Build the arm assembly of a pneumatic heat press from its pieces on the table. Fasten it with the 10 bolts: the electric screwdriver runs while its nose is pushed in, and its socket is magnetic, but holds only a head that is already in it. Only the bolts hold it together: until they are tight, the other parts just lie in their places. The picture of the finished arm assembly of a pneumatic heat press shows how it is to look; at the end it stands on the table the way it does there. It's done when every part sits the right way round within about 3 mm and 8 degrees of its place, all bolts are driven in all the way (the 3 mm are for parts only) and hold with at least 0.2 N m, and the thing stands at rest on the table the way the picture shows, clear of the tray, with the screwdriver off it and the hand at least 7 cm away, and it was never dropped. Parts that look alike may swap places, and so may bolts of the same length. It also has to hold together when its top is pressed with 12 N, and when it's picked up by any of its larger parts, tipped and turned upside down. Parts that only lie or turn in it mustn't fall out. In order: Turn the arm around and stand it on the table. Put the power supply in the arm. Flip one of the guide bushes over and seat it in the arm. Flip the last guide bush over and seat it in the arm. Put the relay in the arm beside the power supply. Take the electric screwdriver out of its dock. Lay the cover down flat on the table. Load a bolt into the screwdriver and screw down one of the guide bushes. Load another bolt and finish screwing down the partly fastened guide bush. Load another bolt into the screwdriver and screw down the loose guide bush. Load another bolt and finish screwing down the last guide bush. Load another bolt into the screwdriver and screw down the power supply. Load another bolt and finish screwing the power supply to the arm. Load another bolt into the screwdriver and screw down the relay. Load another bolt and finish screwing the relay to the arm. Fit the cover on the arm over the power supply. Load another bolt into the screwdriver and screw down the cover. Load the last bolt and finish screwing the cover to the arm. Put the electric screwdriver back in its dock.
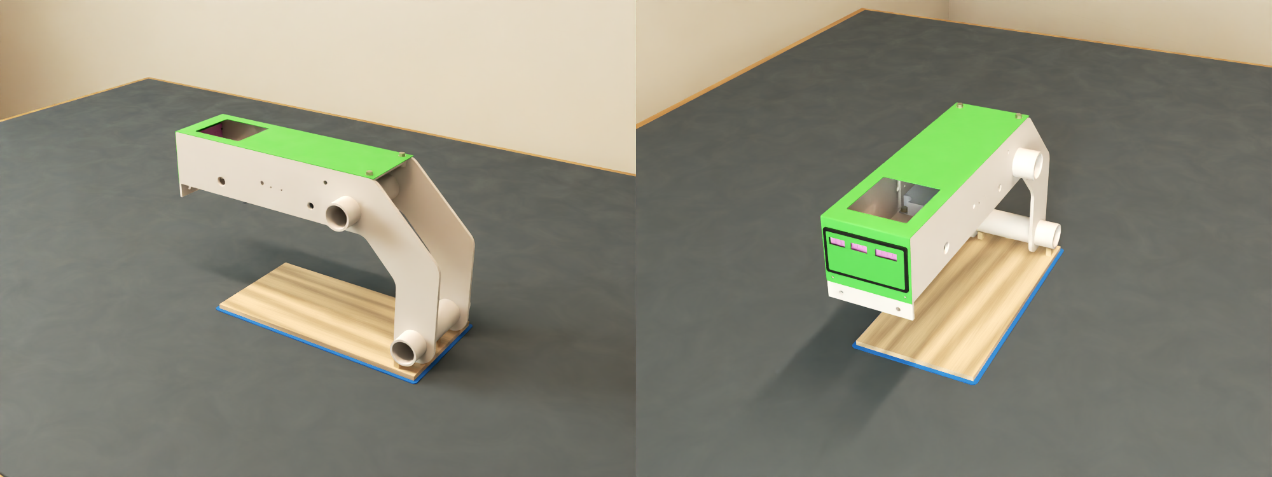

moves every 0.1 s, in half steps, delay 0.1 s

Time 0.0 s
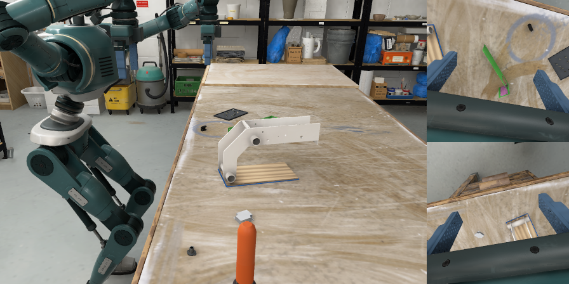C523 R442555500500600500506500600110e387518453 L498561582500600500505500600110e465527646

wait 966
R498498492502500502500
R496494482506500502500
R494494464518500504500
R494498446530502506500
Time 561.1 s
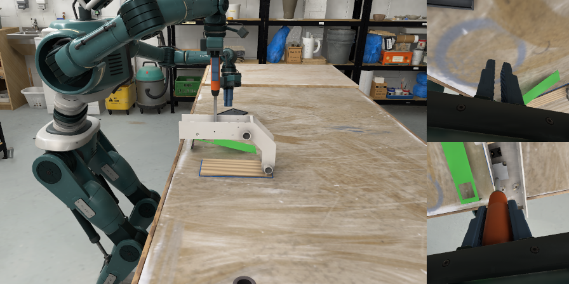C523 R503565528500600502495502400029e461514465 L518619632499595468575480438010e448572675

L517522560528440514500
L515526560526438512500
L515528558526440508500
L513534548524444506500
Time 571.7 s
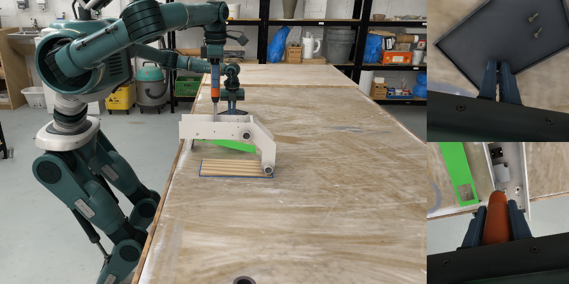C523 R503571529500600502495502400029e462517465 L524639654501600499600499504006e450576671

L502500500
L500496500
R500510500 L498490502
L494488504
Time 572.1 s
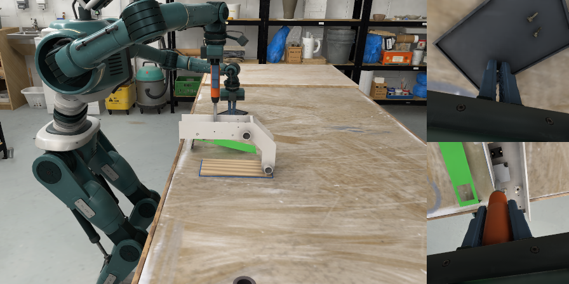C523 R503571529500600502495502400029e462517465 L523638654501600499600499503006e450575672

L490490506500498500500
R502510500 L488496508
L490504510500498502500
R502512500 L494510506
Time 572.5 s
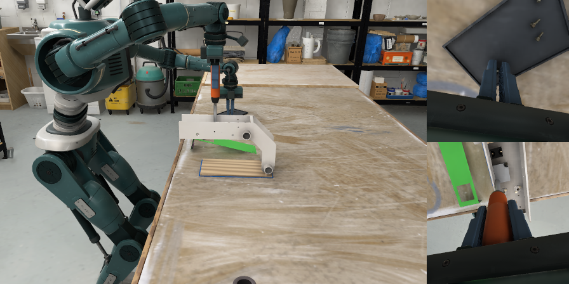C523 R503571529500600502495502400029e463517465 L521637656501600499600499505006e448575674

L498512502500498500514
R500512500 L500510500500498500504
L500506500500500500500
hold
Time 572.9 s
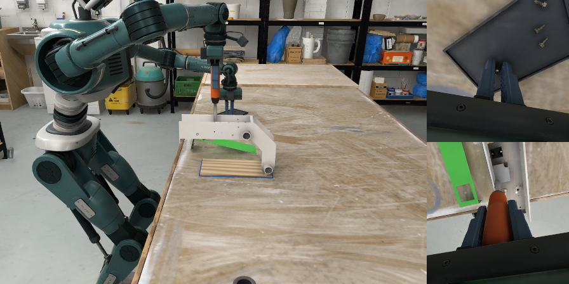C523 R503572529500600502495502400029e463517465 L521639656500600499600500506010e447575674

R502512500
L502500498
R500512500
L502500494
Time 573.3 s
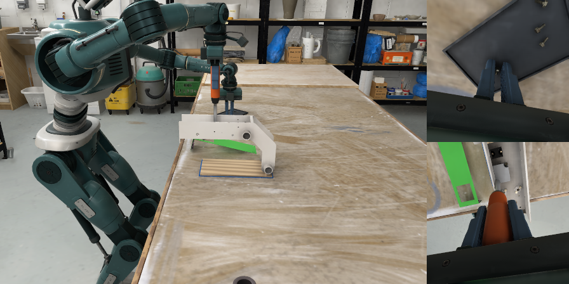C523 R503572529500600502495502400029e463517465 L521639656501600499600500505010e448575674

L502500490
L502500486
L502500486
L502500488
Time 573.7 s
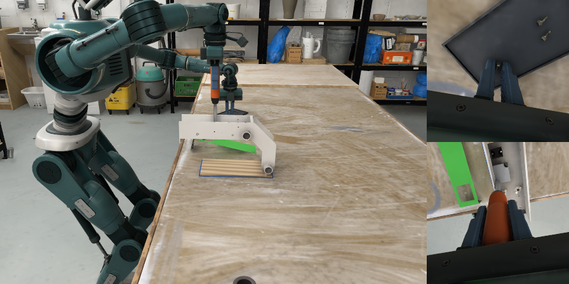C523 R503572529500600502495502400029e463517465 L521639653501600499600500505010e448576673

L500500492
hold
hold
hold
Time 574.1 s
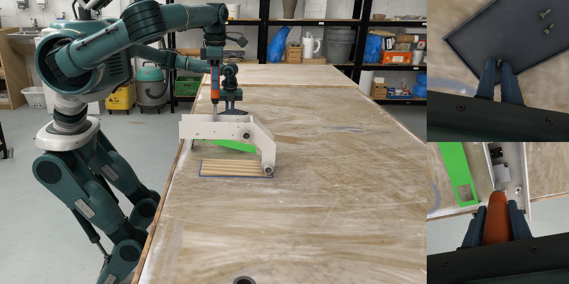C523 R503572529500600502495502400029e463517465 L521639652501600499600500505010e448576673

hold
hold
hold
hold
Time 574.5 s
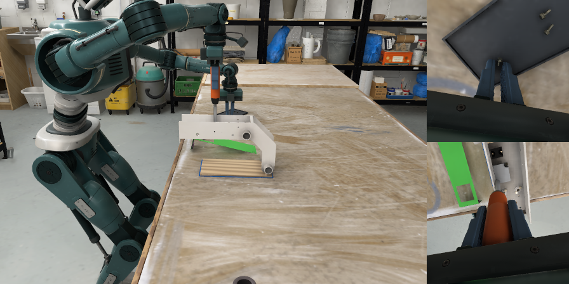C523 R503572529500600502496502400029e463517465 L521639652500600499600500505010e448576673

hold
hold
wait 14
R500504500
R500498500
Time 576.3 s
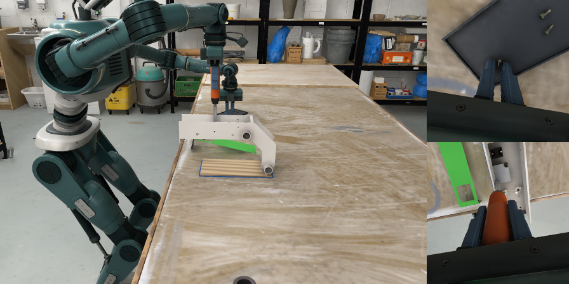C523 R503572529500600502495502400029e463517465 L521639652500600499600500505010e448576673

R502486498 L500502500
R502472496 L500502500500500500490
R500446490 L498502498
R498432488
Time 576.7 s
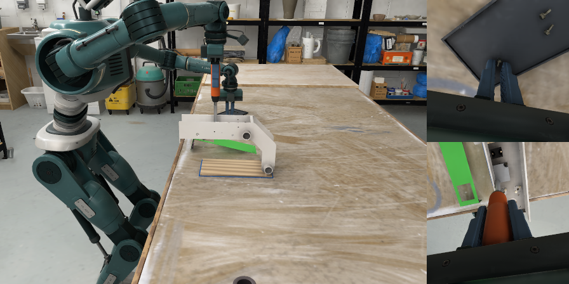C523 R503568529500600502495502400029e461515465 L521639652500600499600500505002e448576673

R496426496
R496426512e492464522
R492438542498500500500 L500500500
R489452568 L502496500
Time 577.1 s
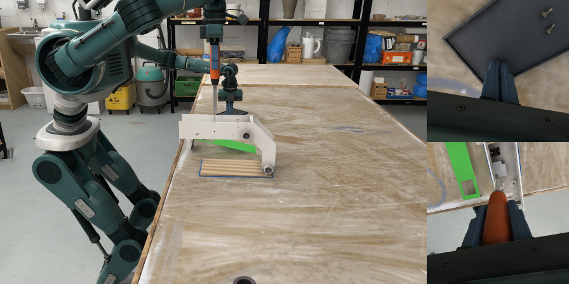C523 R502553529500600502495502400029e460508469 L521639652500600499600500505002e448576673

R489472588498500500500 L500486500498502500500
R487490594498500500500 L498474496496506500500
R487510588498500500500 L496462488492518500500
R489520574 L496452478488530500500
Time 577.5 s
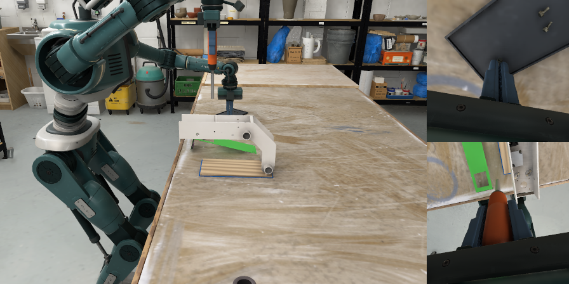C523 R500548547500600500495500400029e464505484 L521636652501600498600500502002e448574674

R493522550500500500500 L492450464482544498500
R498518530 L489456450478556494500
L485464442474562492500
R500502504 L485468436472562490500
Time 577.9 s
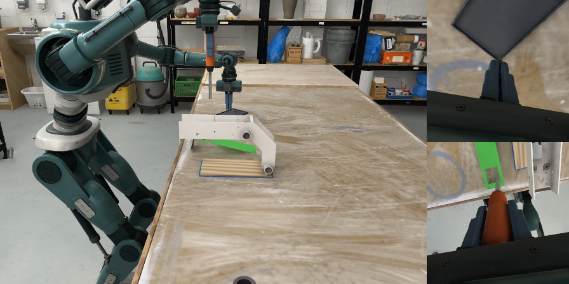C523 R499552557500600499495499400029e466506490 L518626643500599484595494468002e446572676

L483472432472562486500
L485474432474562482500
L485478432474562480500
L485480430472560478500
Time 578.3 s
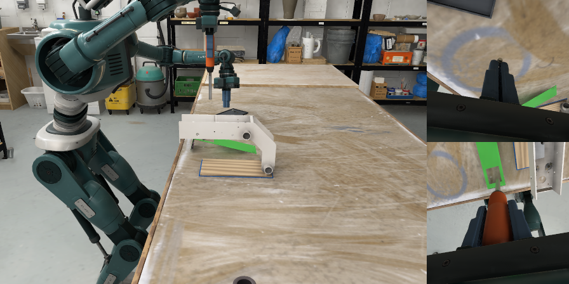C523 R499552557500600500495500400029e466506490 L514619629499594465569475432002e445573676

L485480430472558474500
L487478430472556472500
L485478430472556468500
L485476430472554466500
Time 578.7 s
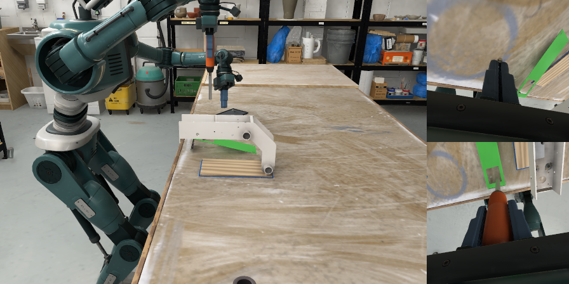C523 R499553557500600500495500400029e466506490 L511615614498585448529450418002e445576675

L485478432472552464500
L485478432472550460500e496530486
L485480430470548458500
L485482432470546456500
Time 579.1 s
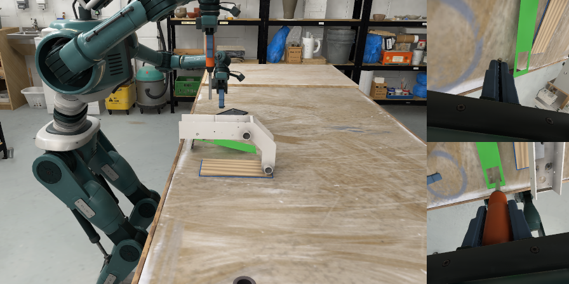C523 R499552557500600500495500400029e466506490 L507610600498574432482433428002e444581673

L485482432472544454500
L485480430473542452500
L485480430473538450500
L485480432471536448500
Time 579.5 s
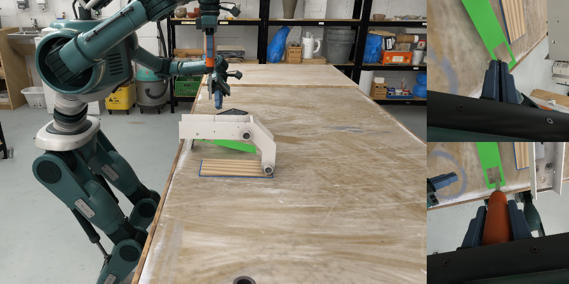C523 R499553557500600500495500400029e466506490 L504607586497559419440434454002e444588668

L485482430471534446500
R500500498 L487482430473530446500
R500504498 L487484428473528442500
R500510498 L487484432473524442500
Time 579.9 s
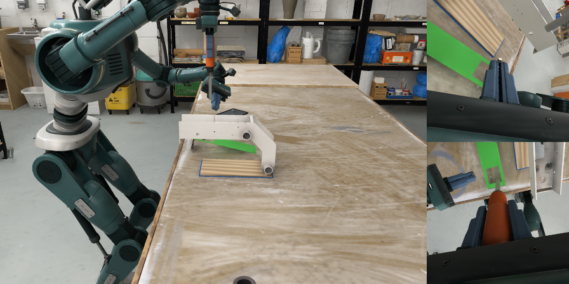C523 R499553557500600500495500400029e466506490 L501603571496542410410459484002e444596661

R500514500 L489486440475520448500
R500514500 L493488450476516456500
R500510500 L494492464482512468500
R500506500 L496496478490506478500
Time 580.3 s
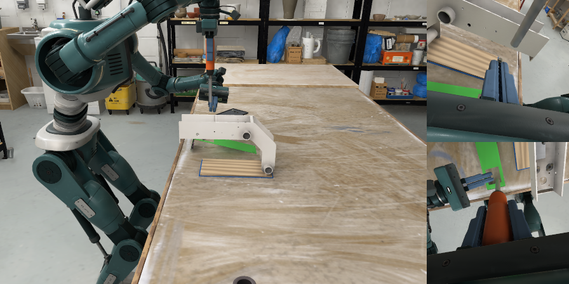C523 R499556557500600500495500400029e466507490 L500601558496527404400492502002e443603653

hold
R498500500 L500498498498500496500
hold
L500500500
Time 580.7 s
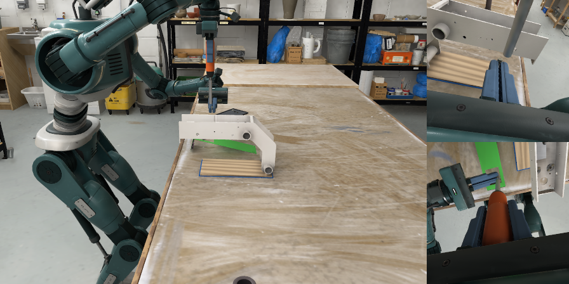C523 R499557557500600500495500400029e467508489 L500600557496524403400500504002e442604652

hold
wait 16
R502500500
R506504498
R508506498
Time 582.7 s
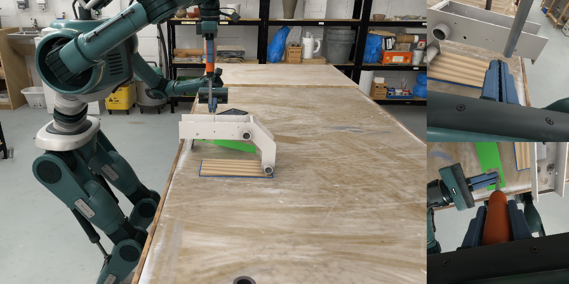C523 R499557557500600500495500400029e467508489 L500601557496524403400500504002e442604652

R508508498
R506508498500494500500
R504508500500482500500
R502504502500464500500
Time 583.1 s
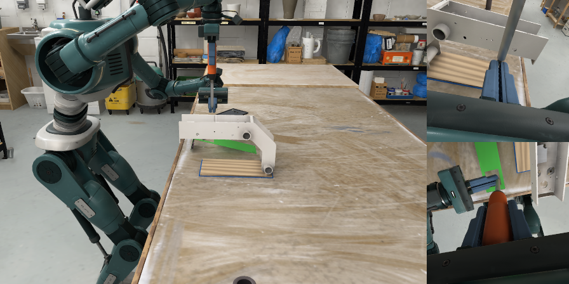C523 R501559556500600500501500400029e468509489 L500601557496524403400500504002e442604652

R500500502500448500500
R498500500500440498500
R498500498502436498500e502508494
R500500496500436500500
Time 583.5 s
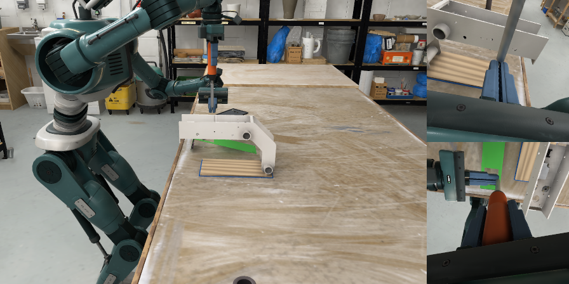C523 R501559557500600499541499409029e469512489 L500601557496524403400500504002e442604652

R502498498500436500500
R502498500500436500500
R502500502500436498500
R500500502500434498500
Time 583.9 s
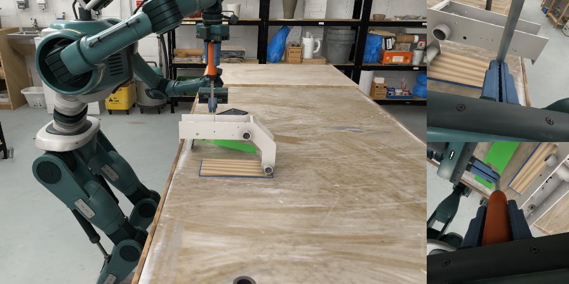C523 R501559557500600500578500438029e470514489 L500601557497524403400500503001e442605652

R500500502500434498500 L498500500500502500500
R500500502500436498500
R500500500500436498500
R500500500500442498500
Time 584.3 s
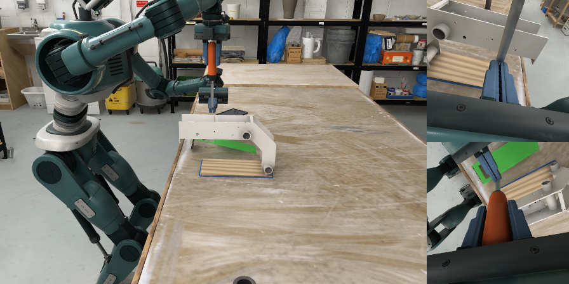C523 R501560557501600499598499481029e471517489 L500601557496524403400500504001e443604652

R500500500502456498500
R500500500502472498500
R500498502500486498500
hold
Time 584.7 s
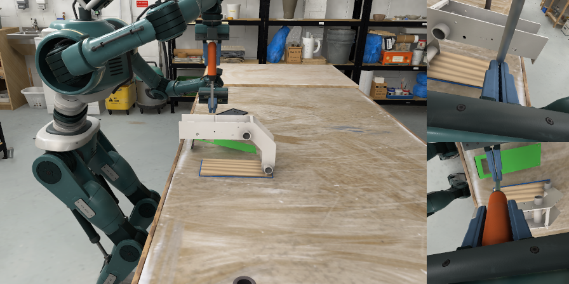C523 R500560557501600500600499504029e472518489 L500601557496524403400500504001e443604652

hold
R502500500
hold
hold
hold
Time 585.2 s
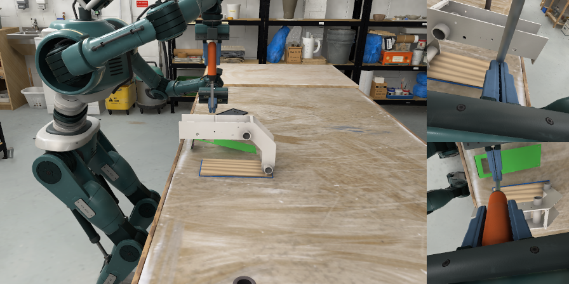C523 R501560557501600499600499504029e472518489 L500601557496524403400500504001e443604652

hold
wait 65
L500500500500500500514
L500500500500500500508
R500498500502500500500
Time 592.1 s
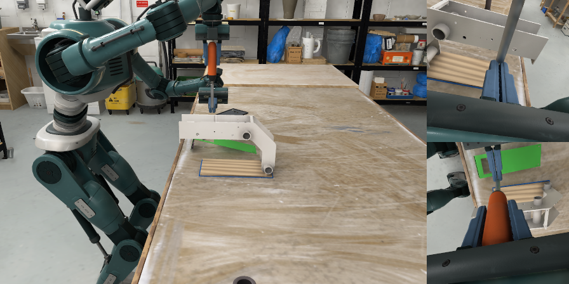C523 R501560557501600499600499504029e472518489 L500601557496524403400500504008e443604652

hold
hold
R498494500500502500500
R498486498500504500500
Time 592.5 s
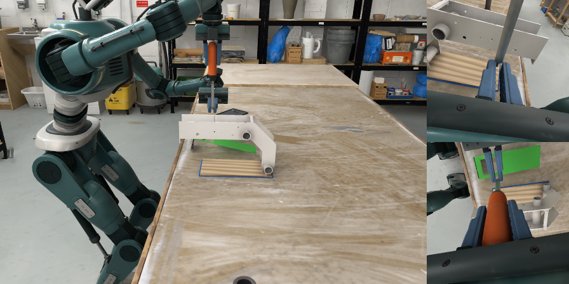C523 R501560557501600500600499504029e472518489 L500601557496524403400500504008e443604652

R502472494500514500500 L500500504
R508462488500528500500e490474500 L500502510
R512454478500544500500 L502506526502500500500
R516454466500556500500 L506510542506500500505
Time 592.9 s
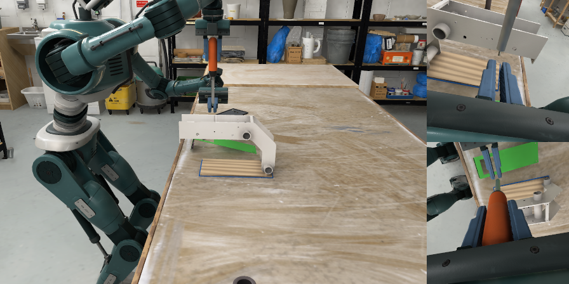C523 R502554556501600500599499489029e470514488 L500601558496524403400500504008e442604653

R522460456500564500500 L511514564514502498500
R527470450500568502500 L517516582520502496500
R527478446498570502500 L521518594528502494497
R529484442498570500500 L523524600534502494500
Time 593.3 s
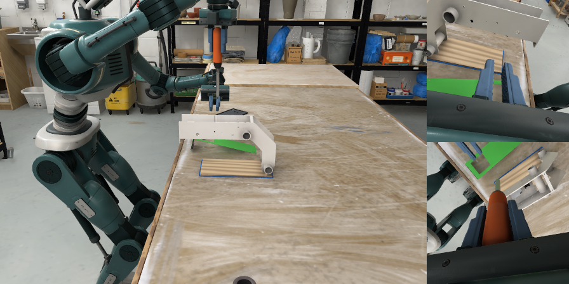C523 R507546546500600500583500444029e467511484 L502604573496535406400501505012e441598662

R531490442500570500500 L527524604536502492500
R533496442500570500500 L529524606536504492500
R531504446500568500500 L529524604536504494500
R531512448498568500500e492498478 L529524604538504494500
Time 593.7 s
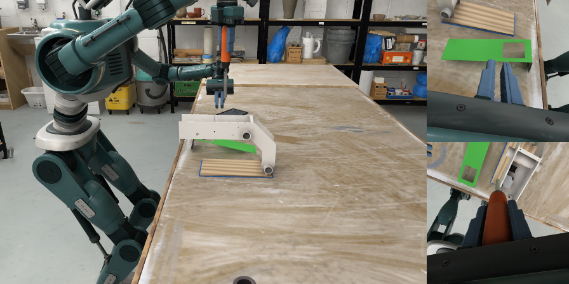C523 R513545533500600499545500411029e465510478 L508609596496558419400505508009e443588669

R526528456498562500500 L527524604538504494500
R520540464500554500500 L527524604536504494500
R512556478500538500500 L531524604536504494500
R504564490500526500500 L535522604538504494500
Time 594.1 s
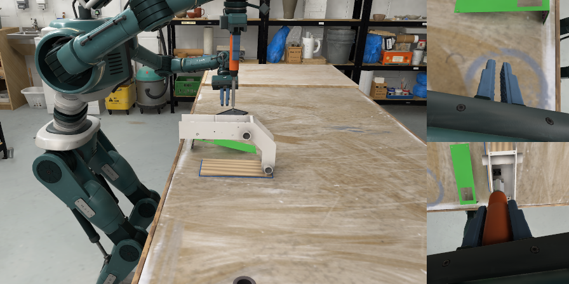C523 R518550525499600499507499400029e465511475 L513613615497575434401506511009e444582672

R500564498 L535522604538506496500
R500554500500504500500 L535524604538506496500
R500538500 L535526602536506496500
R500526500 L535526604538506496500
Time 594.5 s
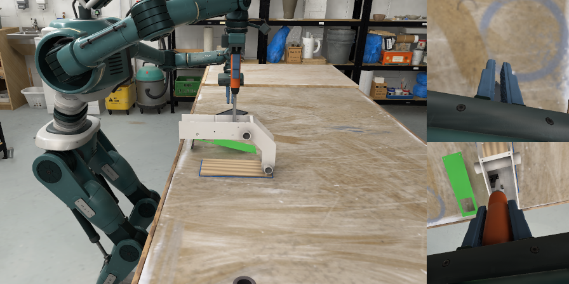C523 R518565524499600499495499400029e466517471 L522619641497592460402505517009e450575672

L533530604538506496500
R500502500 L533534600538506496500
L529542588534504496500
L525546574530504496500
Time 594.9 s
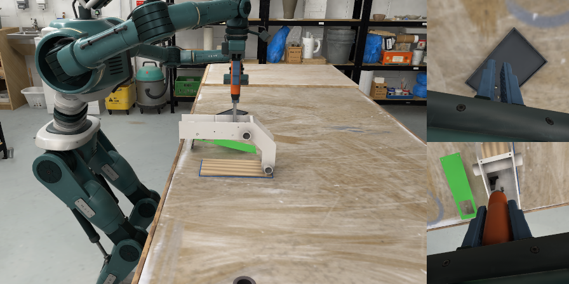C523 R519567524500600499495499400029e466518471 L529625662498599486403501522009e455571669

L519548554524504496500
L512546532516504498500
L506534514508502498500
L502522504
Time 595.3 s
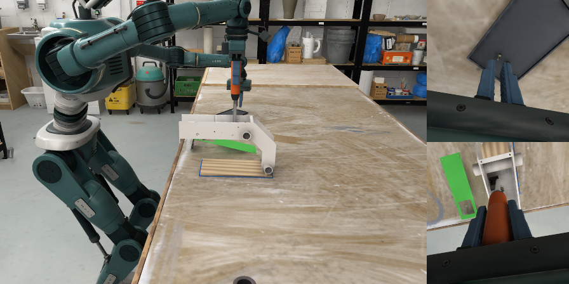C523 R519567524499600499495499400029e466518471 L532634673499600500403499525009e458573666

L500512500
hold
hold
hold
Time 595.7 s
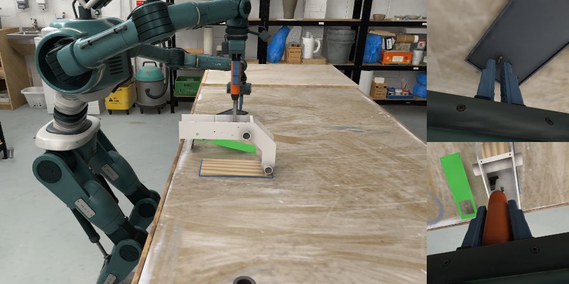C523 R519567524499600499495499400029e466518471 L532636673499600501403499525009e458573666

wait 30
R500500500 L500500498
R500502500 L498500494
R500506500 L496502488
R498506500 L494504484
R498506500 L494504484e494512502
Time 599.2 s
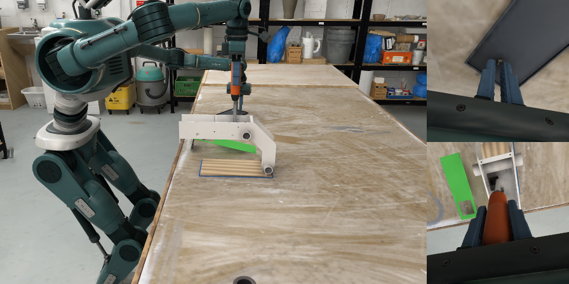C523 R519568524499600499495499400029e466519470 L531636671500600501403499525009e457574666

R500504500 L494504488500502500500
R502502500 L496506492
L500508496
L500510500
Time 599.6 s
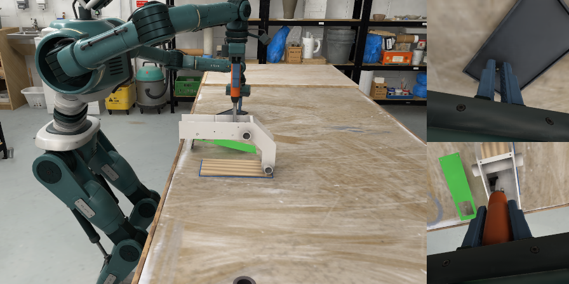C523 R519569524499600499495499400029e467519470 L530638669500600501403499526009e456576666

R498500500 L498510500
L498508500
R498498498
L500502500
